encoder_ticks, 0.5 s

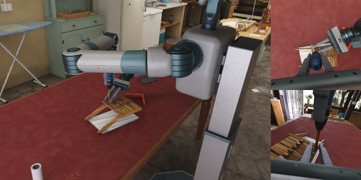R joints 46 28 -71 89 -69 42 -69, 548 86 859, -8 91 -40, 100 9 -1, 27. L joints 82 28 -85 110 83 -93 66, 549 81 979, 1 0 -100, -27 -96 0, 36. Torso joints 763. Camera -262 1065 1594, 48 -75 -46, -82 -56 6
2571,2365,1240,3062,1269,2524,1259,27,2979,2362,1075,3294,2991,991,2794,36,763

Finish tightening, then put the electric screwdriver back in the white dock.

2572,2364,1236,3060,1264,2523,1261,27,2976,2363,1073,3294,2985,994,2793,0,763
